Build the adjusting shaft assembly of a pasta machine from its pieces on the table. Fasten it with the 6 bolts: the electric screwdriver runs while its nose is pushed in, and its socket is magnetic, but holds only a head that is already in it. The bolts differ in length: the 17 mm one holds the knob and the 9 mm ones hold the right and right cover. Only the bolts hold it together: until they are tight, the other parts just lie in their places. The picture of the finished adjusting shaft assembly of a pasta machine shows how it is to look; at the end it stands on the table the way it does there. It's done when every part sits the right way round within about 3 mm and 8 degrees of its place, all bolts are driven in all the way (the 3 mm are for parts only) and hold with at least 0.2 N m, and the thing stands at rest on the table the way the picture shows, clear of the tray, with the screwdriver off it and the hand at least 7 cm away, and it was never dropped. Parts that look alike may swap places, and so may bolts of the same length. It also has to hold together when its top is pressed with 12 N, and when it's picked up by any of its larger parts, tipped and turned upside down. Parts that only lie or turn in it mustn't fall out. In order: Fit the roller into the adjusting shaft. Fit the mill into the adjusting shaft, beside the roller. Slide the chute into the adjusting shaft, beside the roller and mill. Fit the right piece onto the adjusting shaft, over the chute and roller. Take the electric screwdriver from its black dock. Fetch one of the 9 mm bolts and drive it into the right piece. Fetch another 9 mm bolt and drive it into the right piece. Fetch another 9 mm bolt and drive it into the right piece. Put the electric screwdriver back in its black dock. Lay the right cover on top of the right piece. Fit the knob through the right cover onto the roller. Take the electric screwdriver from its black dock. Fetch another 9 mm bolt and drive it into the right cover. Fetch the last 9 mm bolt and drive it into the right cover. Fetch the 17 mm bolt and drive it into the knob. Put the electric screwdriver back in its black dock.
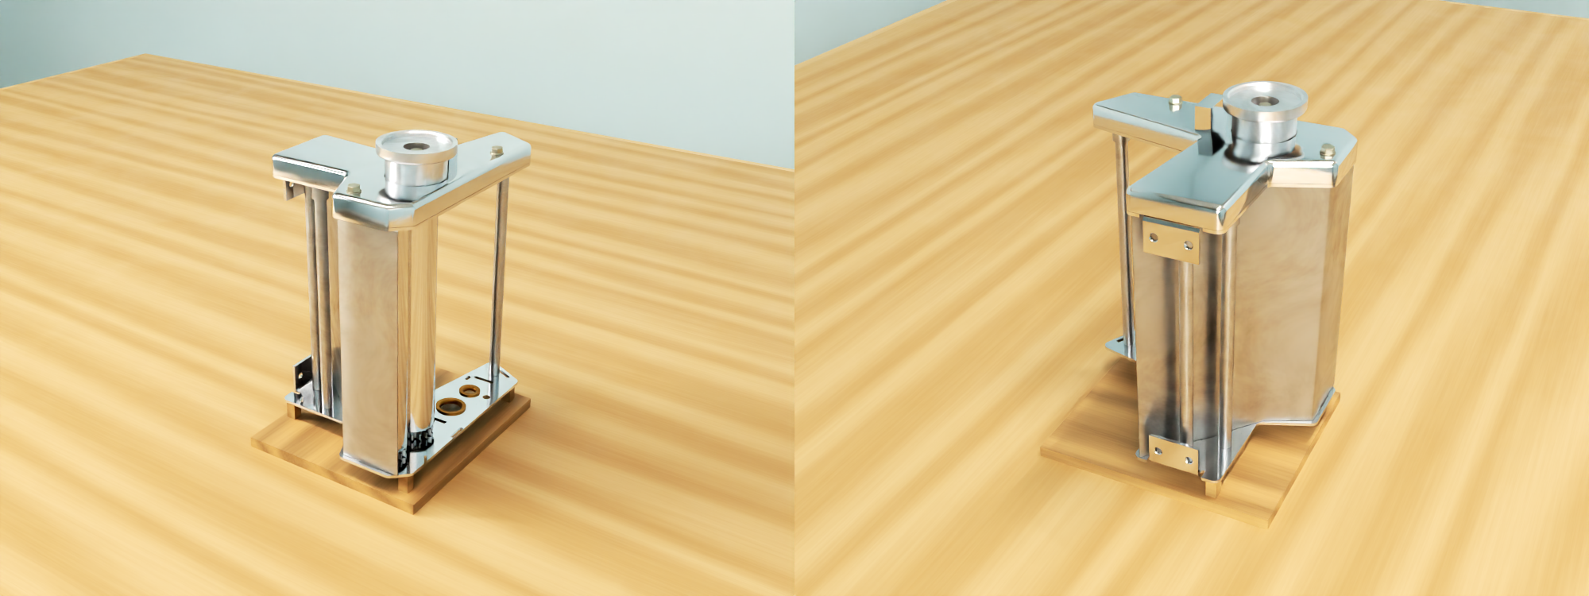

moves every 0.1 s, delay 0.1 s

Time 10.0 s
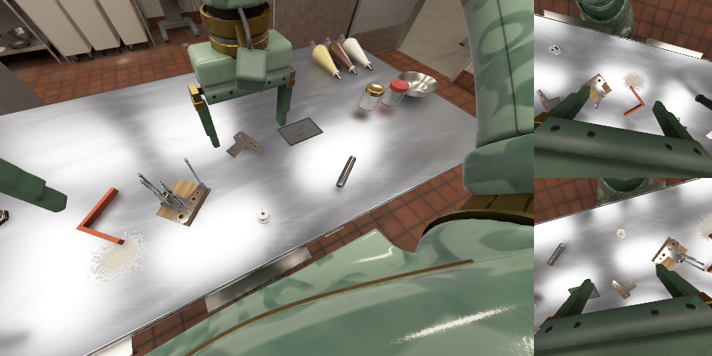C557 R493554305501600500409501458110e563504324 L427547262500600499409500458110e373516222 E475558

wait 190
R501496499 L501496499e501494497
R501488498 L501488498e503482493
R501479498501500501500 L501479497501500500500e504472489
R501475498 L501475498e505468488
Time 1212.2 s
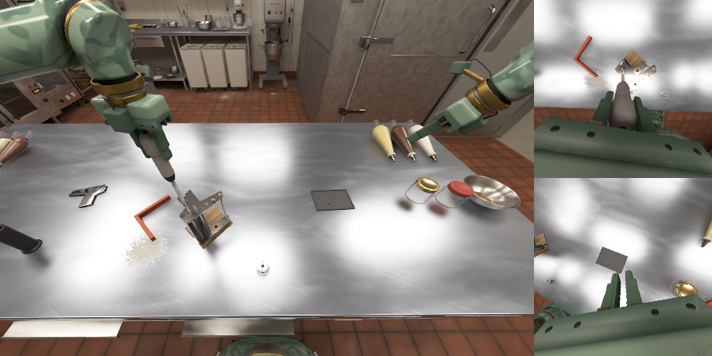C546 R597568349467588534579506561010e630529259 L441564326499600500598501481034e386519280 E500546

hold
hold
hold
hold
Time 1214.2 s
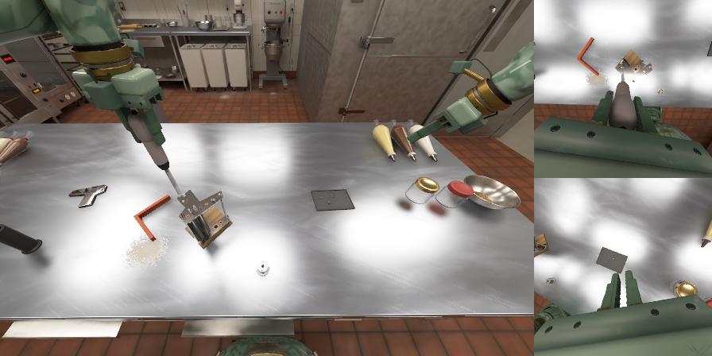C546 R597568349467588534579506561010e630529259 L441552326500600500598500481034e387513279 E500546

L501479499
hold
hold
hold
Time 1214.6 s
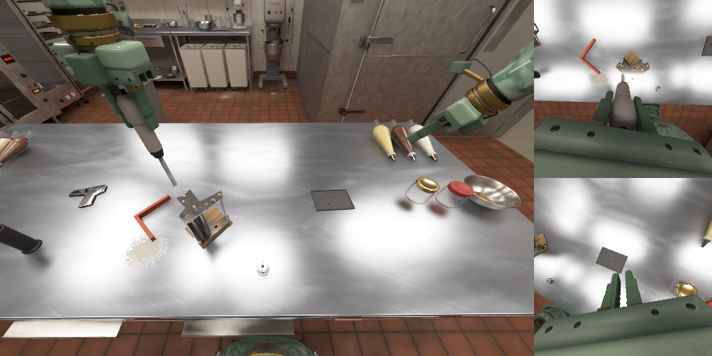C546 R597568349467588534579506561010e630529259 L441545326500600500598500481034e389508278 E500546

hold
hold
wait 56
B500505500
B500513500
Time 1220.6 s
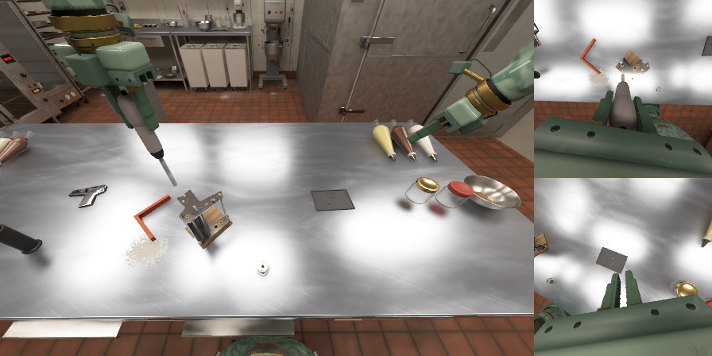C546 R597568349467588534579506561010e630529259 L441545326500600500598500481034e389508278 E500546

B500521500
L497499499 B500529500
B500537500
B499544500
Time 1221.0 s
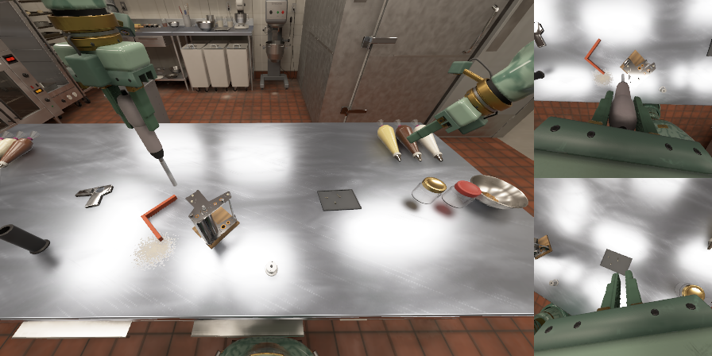C546 R597568349467588534579506561010e628529259 L441545326500600500598500481034e387508278 E500546

B499550500
B499555500
B500559500
B500562501
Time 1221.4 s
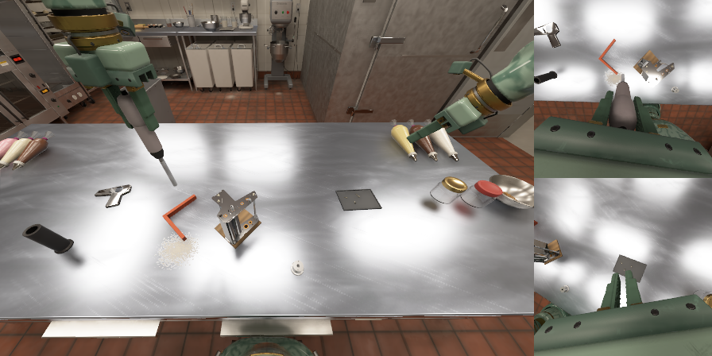C546 R597568349467588534579506561010e630529259 L441545326500600500598500481034e389508278 E500546

B499564501
B499565500
B500564500
B500562500
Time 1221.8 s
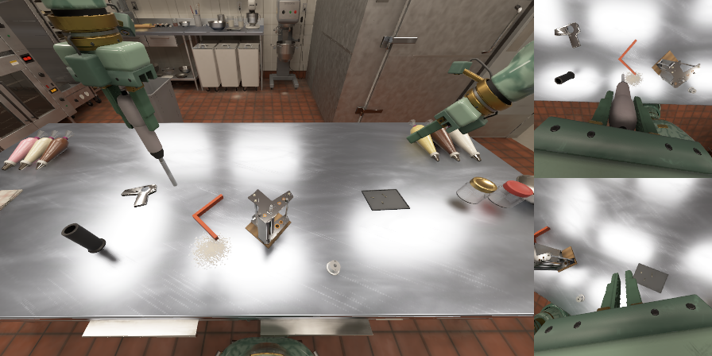C546 R597568349467588534579506561010e630529259 L441545326500600500598500481034e390508278 E500546

B499559500
B499555500
B500550500
B500544500
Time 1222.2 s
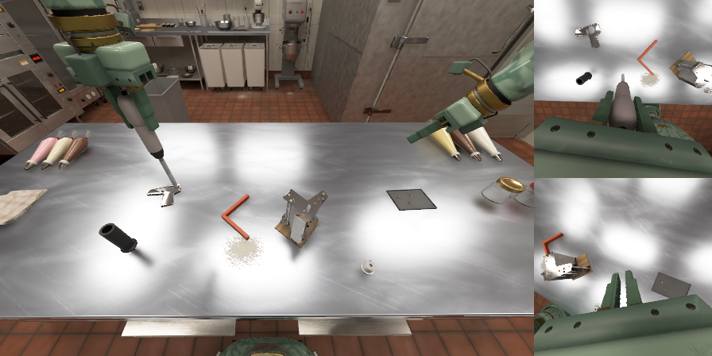C546 R598568349468588534579506561010e630529259 L441545326500600500598500481034e390508278 E500546

B500537500
B500529501
B499521500
B499512500
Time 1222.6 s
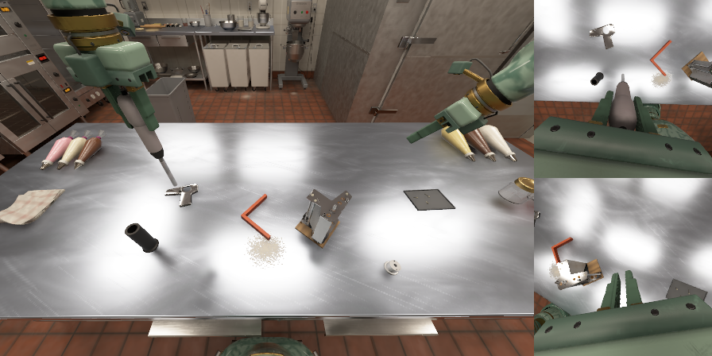C546 R598568349468588534579505561010e630529259 L441545326500600500598500481034e390508278 E500546

hold
hold
hold
hold
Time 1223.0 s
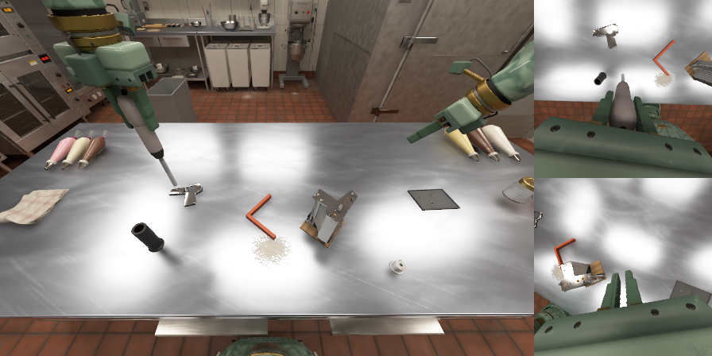C546 R597568349467588534579506561010e630529259 L441545326500600500598500481034e389508278 E500546

hold
hold
hold
hold
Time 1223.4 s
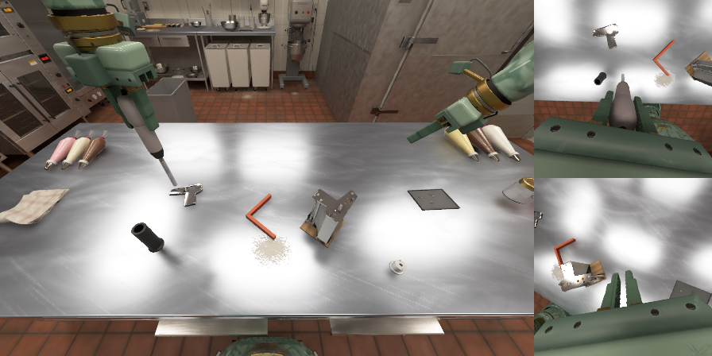C546 R598568349467588534579506561010e630529259 L441545326500600500598500481034e389508278 E500546

hold
hold
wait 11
L493502496500502500500
L484506491500505500500
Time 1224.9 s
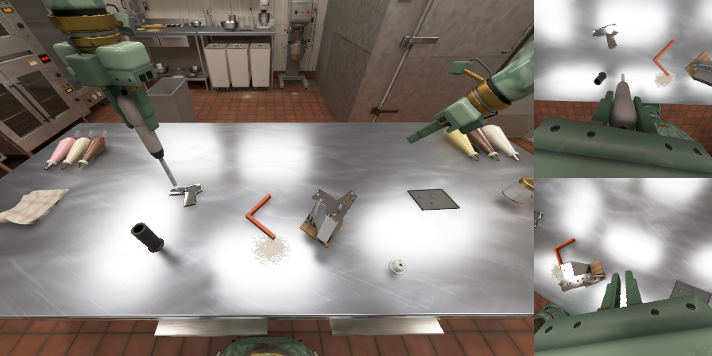C546 R597568349467588534579506561010e630529259 L441545326500600500598500481034e389508278 E500546

L472510485500509500500
L464514480500512500500
L461516478499513500500
L460516477499513500500
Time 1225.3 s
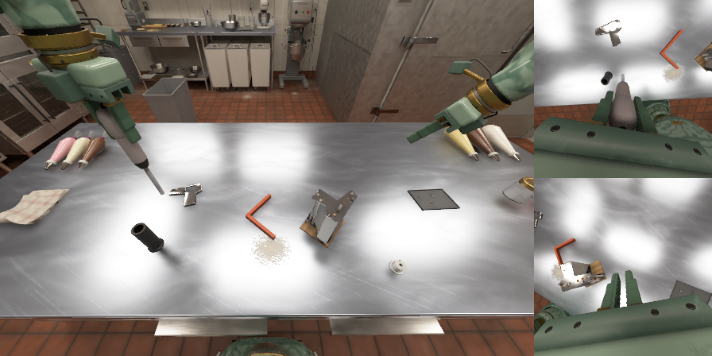C546 R597568349467588534579506561010e630529259 L433549322500600500596500471034e381512270 E500546

L460516478499513500500
L461518479499513500500
L471521485499509500500
L486523492
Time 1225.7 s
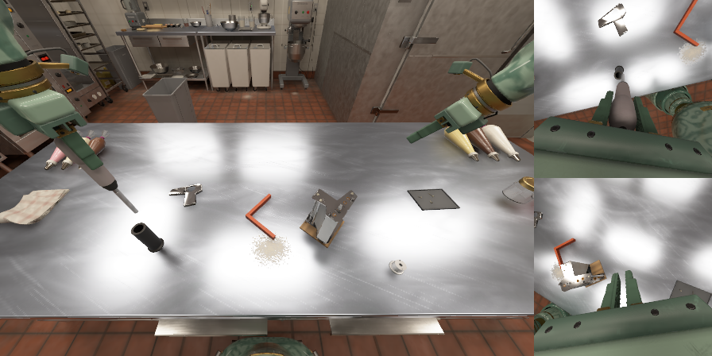C546 R597568349467588534579506561010e630529259 L414558312500600500587499451034e370520257 E500546

L496517498500501500500
hold
hold
L500498499
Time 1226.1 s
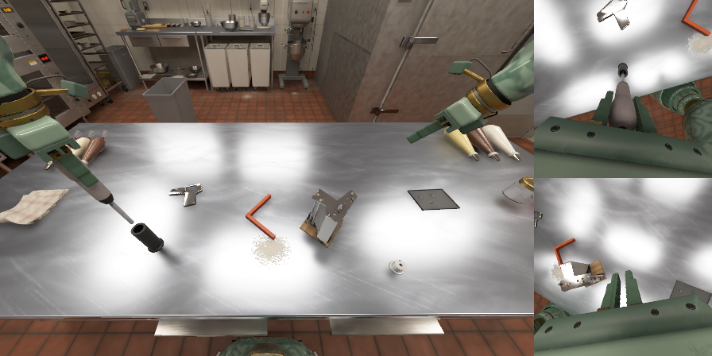C546 R597568349467588534579506561010e630529259 L410565310501600499586499448034e367524253 E500546

hold
hold
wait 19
L500500499
L500506500
